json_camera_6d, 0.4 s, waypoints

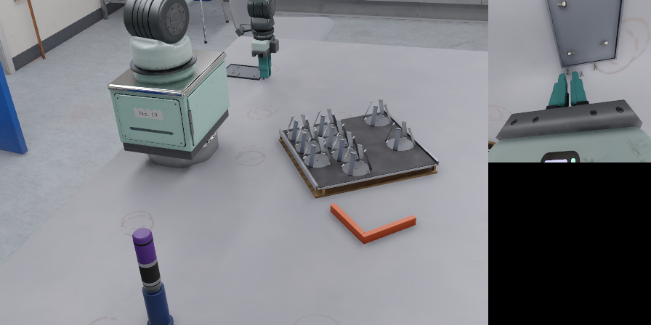R 70 -295 1967, 7 85 53, 39 -51 77, 11. Camera 812, -7 -85 -52
{"arm": {"position": [0.070, -0.295, 1.967], "rotation": [-0.919, -0.149, 0.365, 0.388, -0.511, 0.767], "gripper": 0.011}}

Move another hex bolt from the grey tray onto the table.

{"arm": {"position": [0.040, -0.312, 1.979], "rotation": [-0.996, 0.085, -0.002, -0.046, -0.524, 0.851], "gripper": 0.024}}
